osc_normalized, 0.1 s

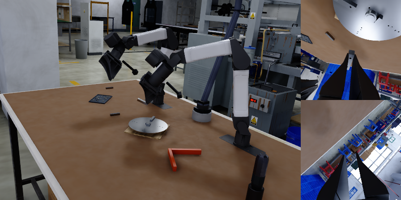R 412 -231 206, 70 50 -50, -14 79 60, 20. L 328 -34 134, 32 -54 -78, 68 70 -21, 10. Camera 1032 922 531, -57 -76 -31, -81 58 6

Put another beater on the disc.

[0.040, -0.126, -0.032, -0.076, 0.022, -0.044, 0.45, -0.057, 0.088, -0.068, 0.102, 0.031, -0.057, 1.00]
